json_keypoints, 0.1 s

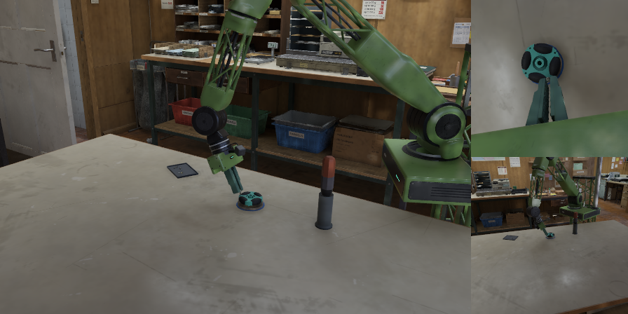R 657 212 32, -40 18 -90, 41 91 0, 6. Base. Camera 509 1395 599, 13 -93 -35, -99 -14 0
{"arm": {"points": [704.5, 191.0, 140.5, 651.7, 200.1, 32.3, 662.3, 223.9, 32.3]}, "base": [0.0, 0.0, 0.000]}

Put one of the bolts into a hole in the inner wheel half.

{"arm": {"points": [704.9, 191.8, 138.5, 653.4, 203.7, 30.3, 661.5, 222.0, 30.3]}}
